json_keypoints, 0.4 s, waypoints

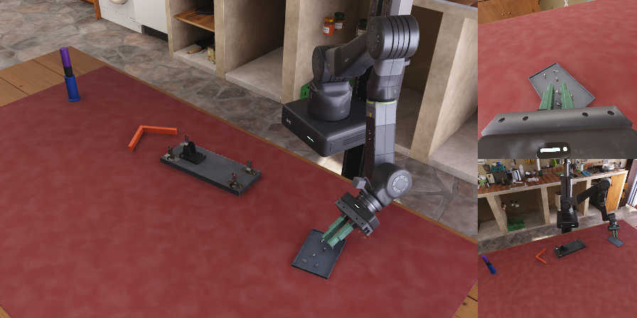R 412 469 39, 85 0 -53, 0 -100 0, 13. Base. Camera 1079 1170 971, -40 -70 -59, -87 50 0
{"arm": {"points": [310.7, 469.4, 103.5, 412.3, 485.5, 39.5, 412.1, 452.7, 39.4]}, "base": [0.0, 0.0, 0.000]}

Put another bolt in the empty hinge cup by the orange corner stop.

{"arm": {"points": [353.9, 464.1, 80.4, 454.2, 486.0, 16.2, 456.1, 453.2, 16.3]}, "base": [-0.1, 0.2, 0.000]}
